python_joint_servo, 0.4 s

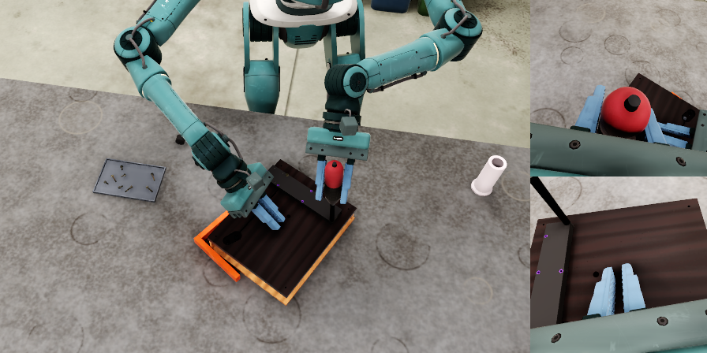R joints 70 43 -77 77 -82 44 -32, 626 -161 826, 42 58 -70, 81 -58 1, 11. L joints 87 4 -79 69 -136 68 48, 660 -64 974, 74 -18 -65, -31 -95 -9, 34. Torso joints 297. Base. Camera 1154 -240 1830, -54 6 -84, 10 100 0
right.servo_j([1.220, 0.751, -1.336, 1.336, -1.431, 0.777, -0.562])
right.gripper.move(0.011)
left.servo_j([1.523, 0.064, -1.373, 1.200, -2.382, 1.181, 0.841])
left.gripper.move(0.034)
torso.move(0.297)
base.move(0.000, 0.000, 0.000)

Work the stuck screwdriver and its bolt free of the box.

right.servo_j([1.208, 0.740, -1.346, 1.316, -1.434, 0.781, -0.573])
left.servo_j([1.524, 0.049, -1.375, 1.179, -2.378, 1.177, 0.831])
left.gripper.move(0.010)
base.move(0.000, 0.000, -0.001)
